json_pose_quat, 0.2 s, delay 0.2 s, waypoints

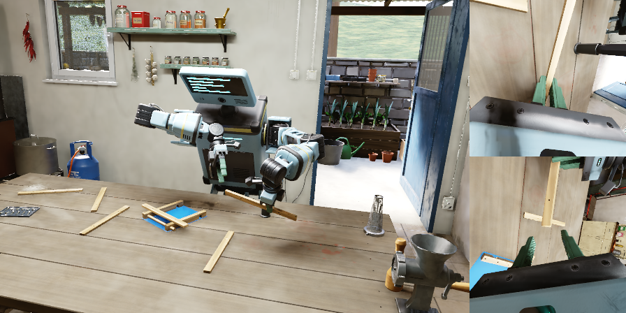R 469 72 219, 61 34 -71, 63 35 70, 52. L 542 284 139, -49 -7 -87, -85 24 47, 9. Base. Camera 1840 442 691, -94 -22 -26, -24 97 3
{"right": {"position": [0.469, 0.072, 0.219], "rotation": [0.192, 0.470, 0.797, 0.326], "gripper": 0.052}, "left": {"position": [0.542, 0.284, 0.139], "rotation": [0.222, 0.602, -0.755, -0.131], "gripper": 0.009}, "base": [0.000, 0.000, 0.000]}

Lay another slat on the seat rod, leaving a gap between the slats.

{"right": {"position": [0.472, 0.077, 0.218], "rotation": [0.193, 0.461, 0.800, 0.332]}, "left": {"position": [0.523, 0.228, 0.155], "rotation": [0.273, 0.691, -0.650, -0.158], "gripper": 0.000}, "base": [-0.001, 0.000, 0.000]}
